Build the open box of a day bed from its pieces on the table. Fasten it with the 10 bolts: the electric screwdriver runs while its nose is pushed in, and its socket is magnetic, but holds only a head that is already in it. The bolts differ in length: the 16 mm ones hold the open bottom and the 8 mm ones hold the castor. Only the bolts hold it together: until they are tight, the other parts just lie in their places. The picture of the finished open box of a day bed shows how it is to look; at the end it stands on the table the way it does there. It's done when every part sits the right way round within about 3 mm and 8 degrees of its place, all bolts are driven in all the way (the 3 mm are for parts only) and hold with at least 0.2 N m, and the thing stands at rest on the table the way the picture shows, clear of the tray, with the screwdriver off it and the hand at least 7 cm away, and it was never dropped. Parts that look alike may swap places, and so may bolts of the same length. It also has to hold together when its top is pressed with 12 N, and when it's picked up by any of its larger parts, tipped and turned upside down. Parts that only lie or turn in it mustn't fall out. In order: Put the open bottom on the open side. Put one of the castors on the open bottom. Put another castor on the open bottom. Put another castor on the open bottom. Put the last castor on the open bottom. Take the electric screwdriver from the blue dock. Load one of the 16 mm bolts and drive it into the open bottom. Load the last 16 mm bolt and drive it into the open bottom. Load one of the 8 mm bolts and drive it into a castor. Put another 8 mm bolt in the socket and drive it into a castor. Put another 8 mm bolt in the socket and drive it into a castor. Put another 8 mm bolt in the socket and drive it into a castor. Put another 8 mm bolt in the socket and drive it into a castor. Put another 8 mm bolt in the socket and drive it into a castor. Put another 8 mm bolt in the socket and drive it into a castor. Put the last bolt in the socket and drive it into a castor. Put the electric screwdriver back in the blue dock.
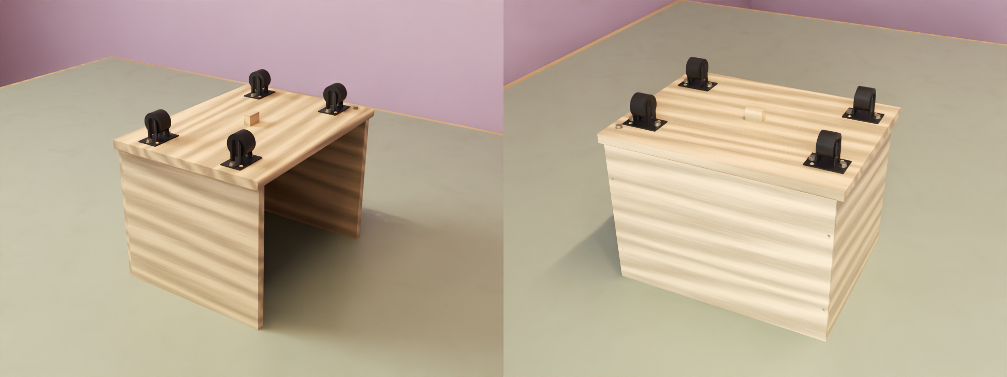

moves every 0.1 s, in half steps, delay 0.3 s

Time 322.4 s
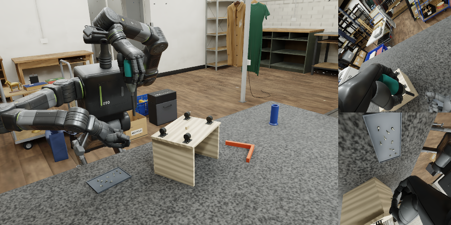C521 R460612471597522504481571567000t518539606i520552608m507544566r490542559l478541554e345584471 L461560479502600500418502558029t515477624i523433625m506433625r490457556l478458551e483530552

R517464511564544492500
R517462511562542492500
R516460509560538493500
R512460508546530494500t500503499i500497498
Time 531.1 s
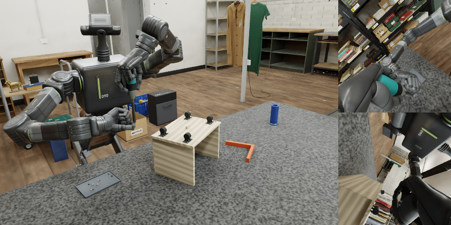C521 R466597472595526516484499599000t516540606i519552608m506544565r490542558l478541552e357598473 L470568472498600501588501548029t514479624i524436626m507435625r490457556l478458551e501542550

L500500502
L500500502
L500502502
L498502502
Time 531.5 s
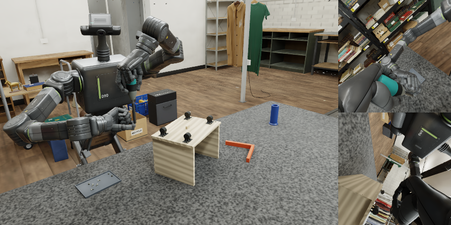C521 R466596472595526516484499599000t516540606i519552608m506545563r490543556l478541551e357598473 L470569472498600501588501548029t514479624i524436626m507435625r490457556l478458551e502542550

L501496504
hold
hold
hold
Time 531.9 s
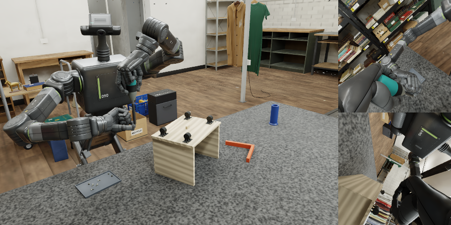C521 R466597472595526516484499599000t517540606i519552608m506545563r490543556l478541551e357598473 L469569472498600501588501548029t514479624i524436625m507435625r490457556l478458551e502543550

hold
L499496504
hold
L499492504
L501486504
L501478504
L501470504t503472492
L499468504
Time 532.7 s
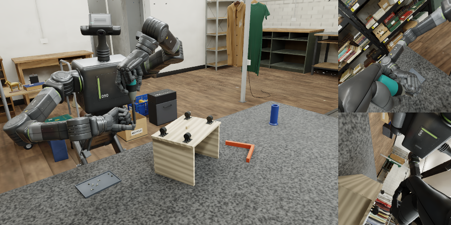C521 R466596472595525516484499599000t517540606i519552608m506545563r490543556l478541551e358598473 L469569472498600501588501548029t514479624i524436625m507435625r490457556l478458551e502543550

L499472504
L501478504e483484498
hold
R501498504t503514492
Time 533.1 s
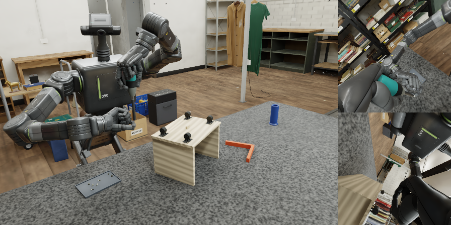C521 R466596472595525516484499599000t517540606i519552608m506545563r490543556l478541551e357598473 L470565472498600501588501548029t514479624i524436625m507435625r490457556l478458551e500541550

hold
L501496504
hold
hold
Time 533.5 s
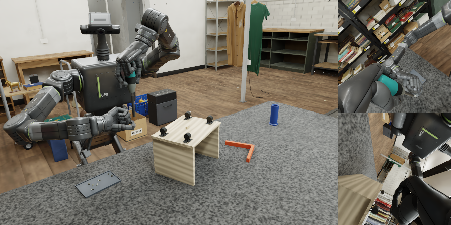C521 R466596473595525516484499599000t517540606i519552608m506545563r490543556l478541551e358597474 L470562472498600501588501548029t514479624i524436625m507435625r490457556l478458551e498539550

hold
hold
hold
hold
hold
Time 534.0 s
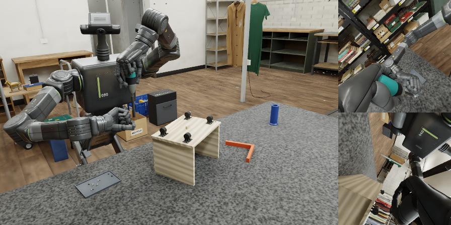C521 R466597472595526516484499599000t517540606i519552608m506545563r490543556l478541551e358597474 L470562472498600501588501548029t514479624i524436625m507435625r490457556l478458551e498539550

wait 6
Lt502472492
hold
hold
L499498504
L498504502
L498512498
L500518498
L498518498
L498510502
hold
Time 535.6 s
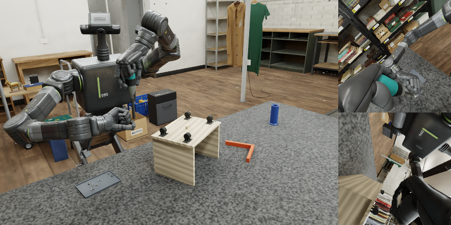C521 R466596473595526516484499599000t517540606i519552608m506545563r490543556l478541551e358597474 L469564472498600501588501548029t514479624i524436625m507435625r490457556l478458551e498539550

L501496504
hold
L501496504
hold
hold
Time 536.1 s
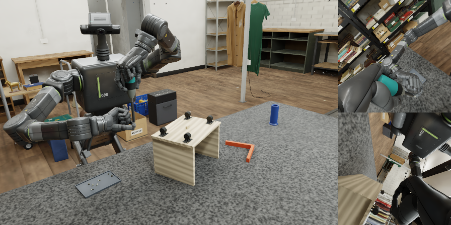C521 R466596473595525516484499599000t517540606i519552608m506545563r490543556l478541551e358597474 L469567471498600501588501548029t514479624i524436625m507435625r490457556l478458551e499541549

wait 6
L502496508
L503498512
Rt504514492 L503500514
L501502514
L500502510
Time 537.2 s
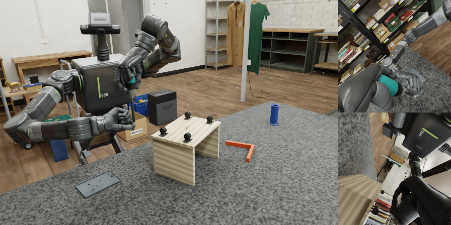C521 R466597472595525516484499599000t517540606i519552608m506545563r490543556l478541551e358597474 L469567471498600501588501548029t514479624i524436625m507435625r490457556l478458551e500541549

L499502506
L501502504
L501502504
L503500503
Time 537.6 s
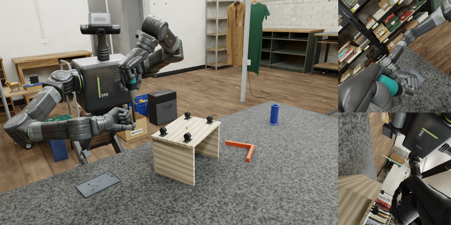C521 R466597473595526516484499599000t518540606i519552608m506545563r490543556l478541551e358597474 L469568473498600501588501548029t514479624i524436625m507435625r490457556l478458551e502542551

L500500502
hold
Ri503486489 L498500502
L498500502
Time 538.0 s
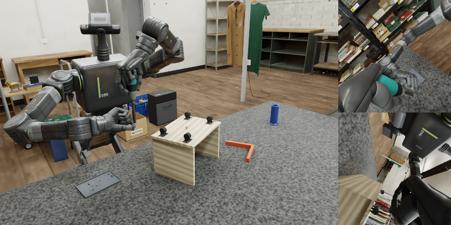C521 R466597472595526516484499599000t518540606i519552608m506545563r490543556l478541551e358597474 L470569473498600501588501548029t514479624i524436625m507435625r490457556l478458551e503542551

L498502502
R501496504 L501494504
Lm499512496
hold
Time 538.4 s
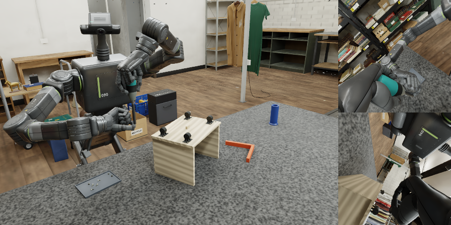C521 R466596472595525516484499599000t518540606i519552608m506545563r490543556l478541551e358597474 L469570472498600501588501548029t514479624i524436625m507435625r490457556l478458551e503543550

hold
Lm500512495
hold
hold
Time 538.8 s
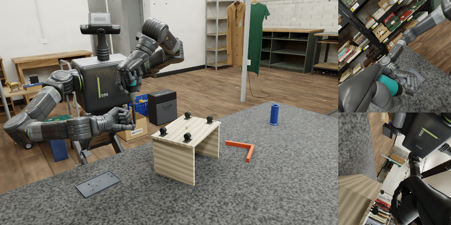C521 R466596473595525516484499599000t518540606i519552608m506545563r490543556l478541551e358597473 L469569473498600501588501548029t514479624i524436625m506435625r490457556l478458551e503543550

L499498504
L499500504
L501502504500494500500
L503502503500478500500
Rt502514492 L502500502500464500500
L500498502498458500500
L500498502498458500500
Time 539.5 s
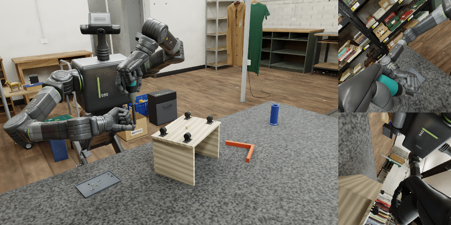C521 R466597473595526516484499599000t519540606i520551608m506545563r490543556l478541551e358597474 L469570473498600501587501550029t514479624i524436625m507435625r490457556l478458551e503543551

R498496502 L501500504500460500500i498513496
Rt500513492 L500500502500460500500e509476521
L500498502500458500500
L500498502500458500500
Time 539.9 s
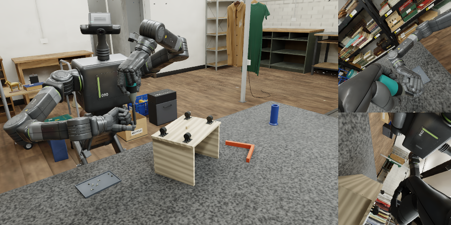C521 R466597473595525516484499599000t520540606i519552608m506545563r490543556l478541551e358597474 L469570474498600500570501571029t514479624i524436625m507435625r490457556l478458551e508541555

L503496503498458500500
L503498503498458500500
L503498503500458500500
L500498502500458500500e482466512
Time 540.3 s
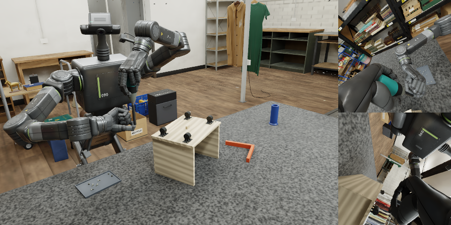C521 R465597473595525516484499599000t520540607i519552608m506545563r490543556l478541551e357597474 L469570475498600501548500588029t514479624i524436626m507435625r490457556l478458551e509536559

L500498502500458498500
L500498502500458498500
L500496502500458500500
L503496503500464500500
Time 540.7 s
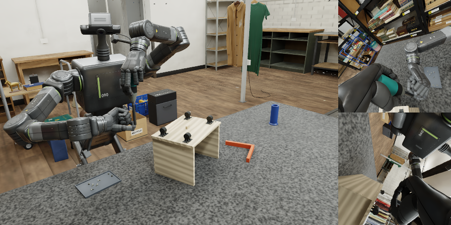C521 R466597473595525516484499599000t519540607i519552608m506545563r490543556l478541551e358597473 L468570477498600500522501598029t514479624i524436626m507435625r490457556l478458551e508531562

L501496504500478500500
L499494504
hold
hold
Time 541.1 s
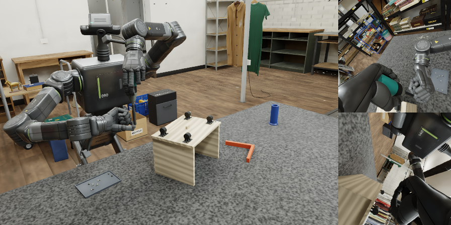C521 R465596473595525516484499599000t519540607i519552608m506545563r490543556l478541551e357597473 L467570477499600500496500600029t514479624i524436626m507435625r490457556l478458551e504525564

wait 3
L501496504
L501500504
L501502504
hold
L501498504
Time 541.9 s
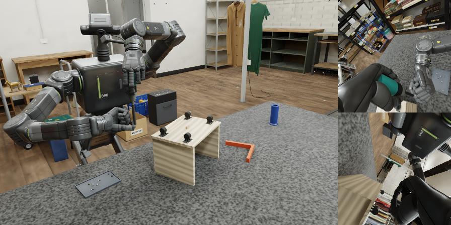C521 R465596473595525516484499599000t519540607i519552608m506545563r490543556l478541551e357597473 L466570478499600500495500600029t514479624i524436626m507435625r490457556l478458551e503524564

L501492504
L501488504
Li497514495
Rt500514492
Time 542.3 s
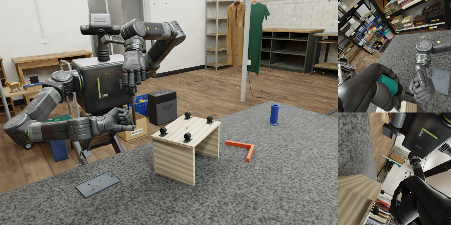C521 R465597473595525516484499599000t519540607i519552608m506545563r490543556l478541551e357597473 L467570478499600500495500600029t514479624i524436626m507435625r490457556l478458551e503524564

Rt500513492 Lt503472492
hold
hold
hold
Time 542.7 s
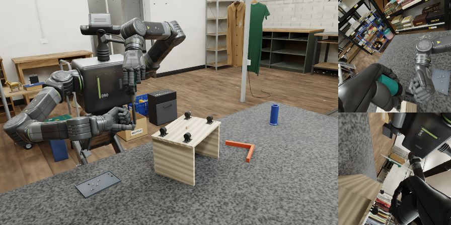C521 R466596473595525516484499599000t519540606i519552608m506545563r490543556l478541551e357597473 L466570478499600500495500600029t514479624i523436626m507435625r490457556l478458551e503524564

hold
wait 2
Lt502472492
hold
hold
